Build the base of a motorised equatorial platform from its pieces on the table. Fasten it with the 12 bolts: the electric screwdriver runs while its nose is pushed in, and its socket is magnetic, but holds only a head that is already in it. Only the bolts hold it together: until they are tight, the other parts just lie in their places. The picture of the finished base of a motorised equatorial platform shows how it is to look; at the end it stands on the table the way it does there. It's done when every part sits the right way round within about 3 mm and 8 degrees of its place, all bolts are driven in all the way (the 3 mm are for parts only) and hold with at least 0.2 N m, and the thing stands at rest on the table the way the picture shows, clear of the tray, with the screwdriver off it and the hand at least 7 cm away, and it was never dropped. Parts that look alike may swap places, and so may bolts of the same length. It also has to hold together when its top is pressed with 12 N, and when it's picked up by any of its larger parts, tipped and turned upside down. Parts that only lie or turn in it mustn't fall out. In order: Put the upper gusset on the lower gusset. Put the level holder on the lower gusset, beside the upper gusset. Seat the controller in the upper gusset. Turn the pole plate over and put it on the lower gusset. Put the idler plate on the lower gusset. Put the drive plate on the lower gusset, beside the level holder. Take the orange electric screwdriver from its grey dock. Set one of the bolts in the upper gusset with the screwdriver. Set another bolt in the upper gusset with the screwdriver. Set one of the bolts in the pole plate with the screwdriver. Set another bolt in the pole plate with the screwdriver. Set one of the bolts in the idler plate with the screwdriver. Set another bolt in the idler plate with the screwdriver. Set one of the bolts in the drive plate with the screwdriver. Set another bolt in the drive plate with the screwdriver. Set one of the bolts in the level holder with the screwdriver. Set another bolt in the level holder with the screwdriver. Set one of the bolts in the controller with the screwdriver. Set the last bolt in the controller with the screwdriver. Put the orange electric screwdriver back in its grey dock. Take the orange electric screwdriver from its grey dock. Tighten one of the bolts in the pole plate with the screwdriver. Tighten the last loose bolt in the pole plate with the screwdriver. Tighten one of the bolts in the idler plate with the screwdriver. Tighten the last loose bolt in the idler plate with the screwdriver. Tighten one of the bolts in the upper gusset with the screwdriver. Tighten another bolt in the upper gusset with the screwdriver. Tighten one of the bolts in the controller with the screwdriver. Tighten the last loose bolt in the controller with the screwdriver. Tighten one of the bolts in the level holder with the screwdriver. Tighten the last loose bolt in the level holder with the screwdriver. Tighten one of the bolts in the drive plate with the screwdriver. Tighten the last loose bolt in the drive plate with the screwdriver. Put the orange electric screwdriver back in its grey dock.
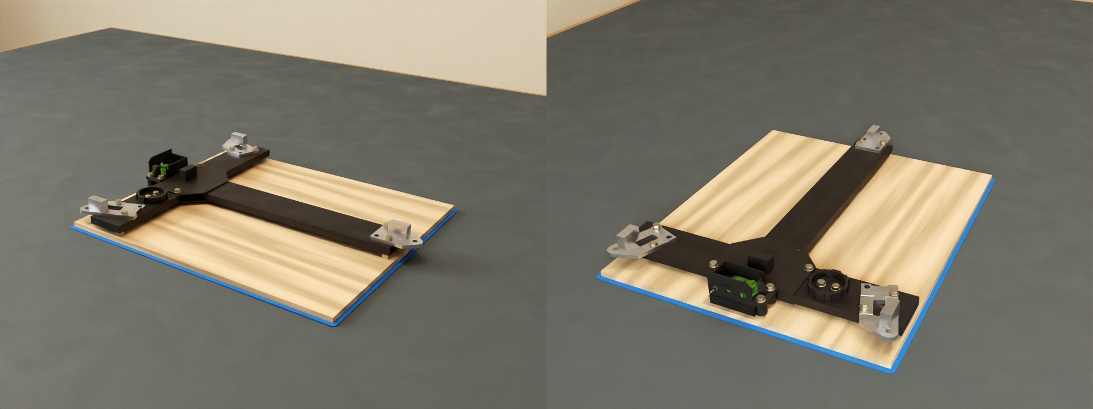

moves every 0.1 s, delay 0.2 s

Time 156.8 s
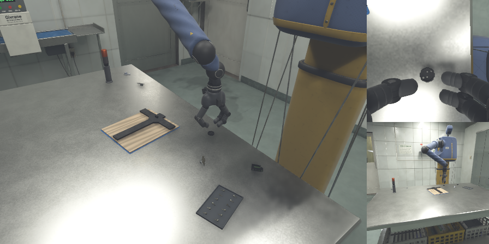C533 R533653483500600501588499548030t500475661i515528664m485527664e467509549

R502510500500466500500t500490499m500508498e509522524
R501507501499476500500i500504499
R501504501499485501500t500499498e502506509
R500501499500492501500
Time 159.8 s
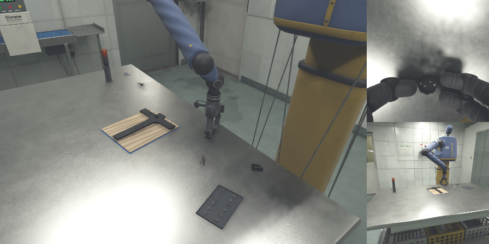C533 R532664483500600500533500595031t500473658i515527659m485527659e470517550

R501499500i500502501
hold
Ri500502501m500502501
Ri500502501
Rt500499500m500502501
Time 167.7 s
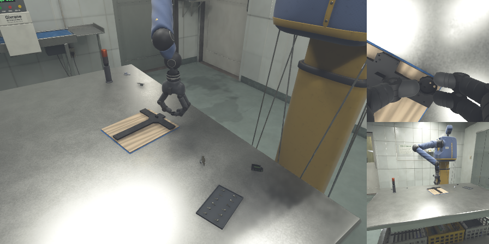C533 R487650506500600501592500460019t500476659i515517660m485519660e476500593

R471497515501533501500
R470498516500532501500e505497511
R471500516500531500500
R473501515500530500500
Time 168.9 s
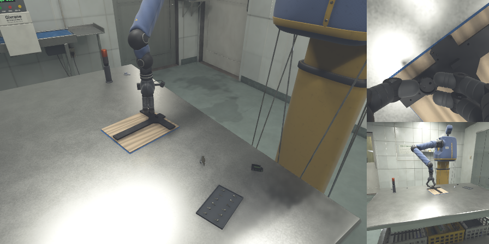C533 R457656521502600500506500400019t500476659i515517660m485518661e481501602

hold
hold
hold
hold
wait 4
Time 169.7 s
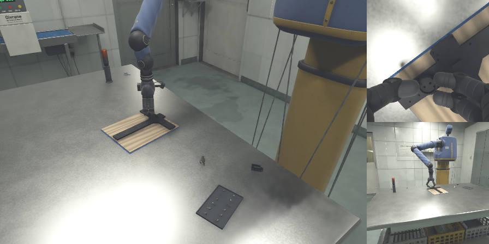C533 R457657521501600500506500400019t500476659i515517660m485518661e481502602

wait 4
R502499500
R502501500e497500495
R502502499
R501501498
hold
R501500500
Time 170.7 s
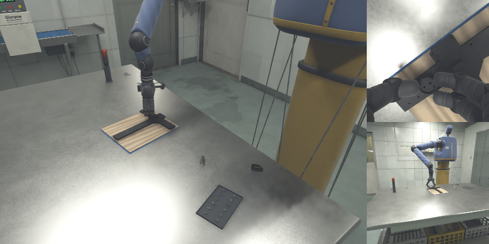C533 R458658521501600500506500400019t500476659i515517660m485518661e480501601

hold
R501500499
R501498500
R501498500
hold
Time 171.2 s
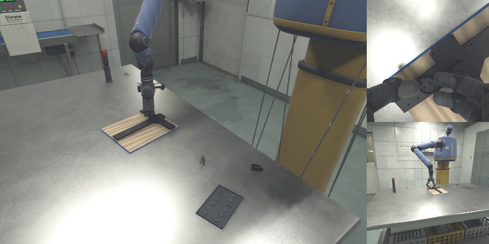C533 R457659521501600500506500400019t500476659i515517660m485518661e480502601

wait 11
Rt500503499i500498499m500497499
R501498499t500501500i500499500m500499500
Rt500499500i500501500m500501500
Rt500497500i500503500m500503500
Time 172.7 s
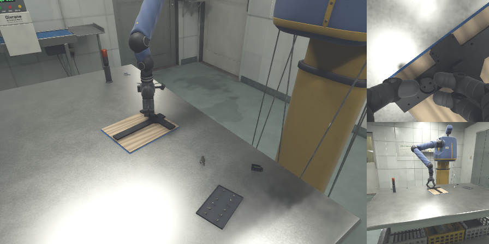C533 R457659521501600500506500400019t500476659i515517660m485518661e480502601

Rt500495500i500505500m500505500
Rt500498500i500506500m500506500
hold
Ri500503500m500502499
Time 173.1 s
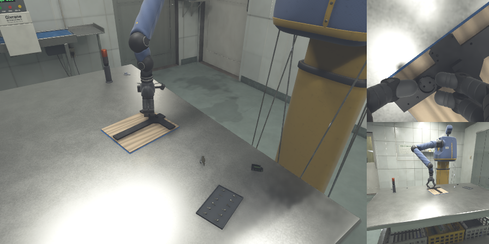C533 R457659521501600500506500400027t500472659i515522660m485523661e480502601

Rt500501500
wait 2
R501497500
hold
R501497500
R501496500t500493500i500508500m500508500
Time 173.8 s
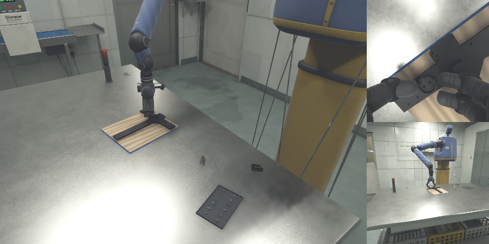C533 R457658521501600500506500400028t500474659i515524660m485525660e480502601

R501492500t500490501i500510500m500510500
R502487500
R502481500t500496500
R501480500
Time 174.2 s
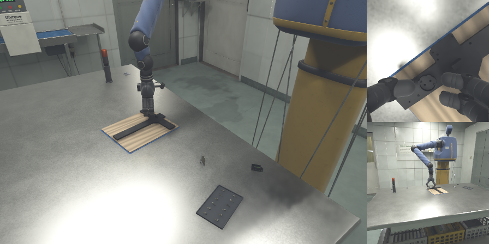C533 R457656521501600500506500400043t500466659i515532660m485532660e481500602

R501483501
R501489500
R501495500
R501498500
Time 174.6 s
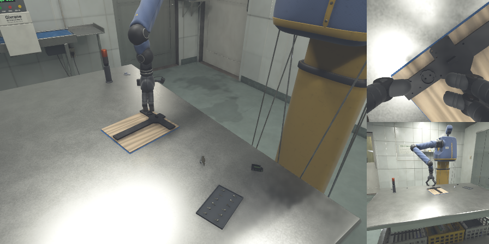C533 R457650521501600500507500400048t500464659i515534660m485534660e481498605

hold
hold
hold
hold
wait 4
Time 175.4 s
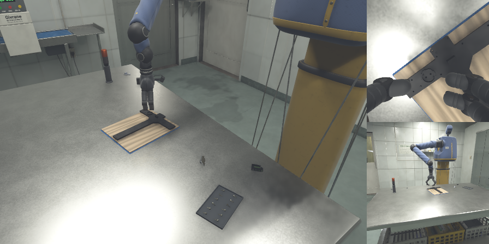C533 R457649521501600500506500400048t500464659i515534660m485534660e481497605

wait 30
R502498498t500497506i500509513m500509513
R503497495500501500500t500487516i500516518m500516518
R507497489500502500500t500475516i500524515m500523515
R512497481500502500500t500470510i500525506m500525506
R516497473500504500500t500471503i500524501m500524501e491505481
R519497465500505500500t500473500i500526500m500527500
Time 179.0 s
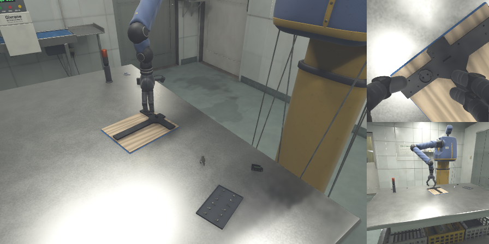C533 R459648518501600500504500400086t500446675i515555678m485554678e480499602

R522498459500506500500t500478499i500522500m500522500
R524498456501506500500t500486500m500514500
R525498455500506500500i500508500m500507500e489512464
R526497454500506500500i500503500
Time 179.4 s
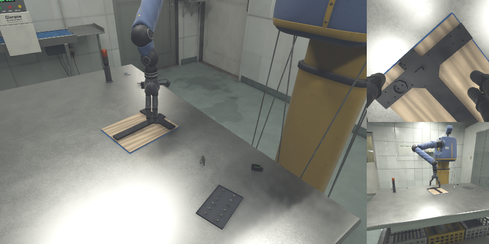C533 R467648502501600500496500400151t500412677i515586678m485586678e475503590

R525497454500507500500t500499500
R526497453500507500500
R525497454500506500500e493512459
R525499455500506500500
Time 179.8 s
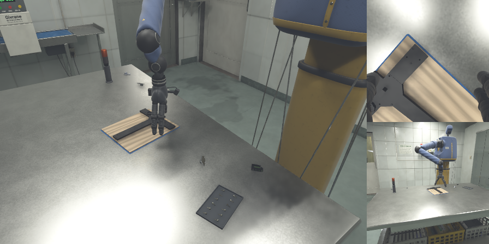C533 R476647484502600500488501401152t500408677i515591678m485591678e472507578

R525499454500506500500
R525499455500506500500e498513457
R524498454500506501500
R524499456500507501500
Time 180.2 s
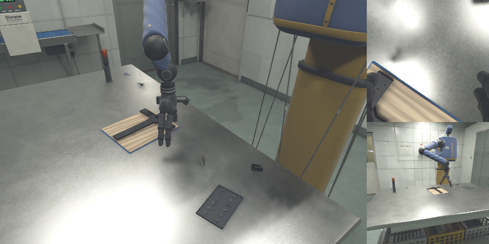C533 R488647461502600500477501403152t500408677i515591678m485590678e469514554

R525500457500507500500e502512458
R524500457500506500500
R524499456500506500500
R525498455499506500500e508511457
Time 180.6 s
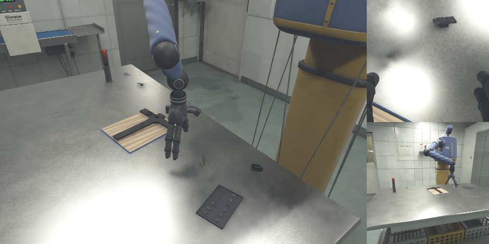C533 R498648442502600501467501406152t500408677i515591678m485590678e470519534

R526499455499506501500
R526499455500506501500
R526499455500507500500e513509454
R525498454500507500500
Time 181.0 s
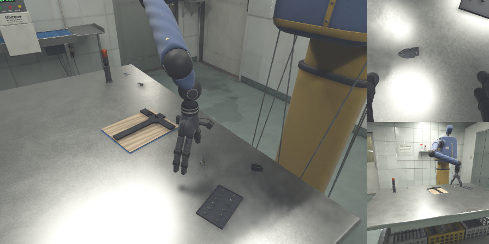C533 R507648425502600500459501409152t500408677i515591678m485590678e473523519

R526498454499506501500e515505454
R525499455499506501500e513493450
R523499456500506501500e514491451
R522498458500506500500
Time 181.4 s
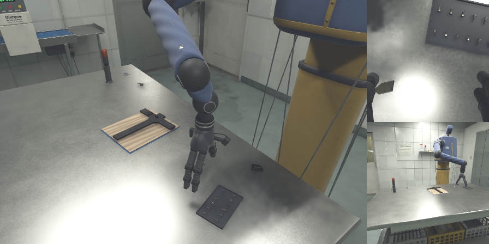C533 R518648405502600500450501413152t500408677i515591678m485590678e479526498

R520498463500505500500
R517498469499505500500
R512499478e512501479
R508499487500502501500
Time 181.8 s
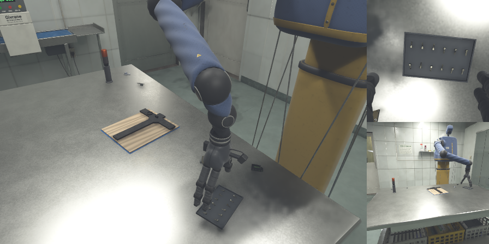C533 R528648384502600500442501419152t500408677i515591678m485590678e488526476

R505499493
hold
hold
hold
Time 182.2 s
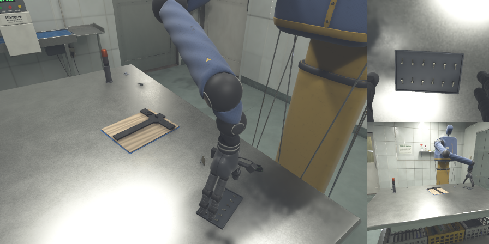C533 R531648379501600500439501421152t500408677i515590678m485590678e491526472

hold
R502499499
hold
hold
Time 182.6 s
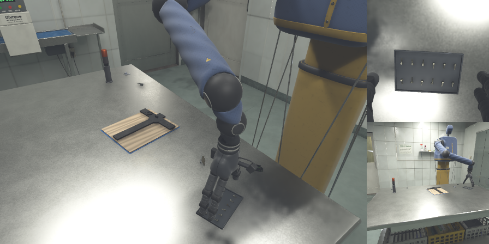C533 R531648379501600500439501421152t500408677i515590678m485590678e490526472

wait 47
Rt500503500i500497500m500498500
R502497501500499500500t500511500i500489500m500489500
R503496501500498500500t500511500i500488500m500489500
R505495503500494500500t500510499i500489499m500489499
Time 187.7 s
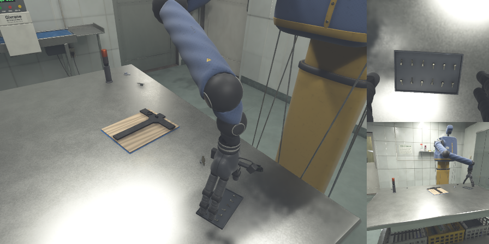C533 R531648379501600500439501420152t500410677i515588678m485589678e491526472

R508494507500489500500t500508499i500489499m500490499
R512493512500484500500t500507500i500488500m500489500
R515494515500479500500t500506500i500487500m500488500
R518497518500474500500t500506500i500487500m500488500
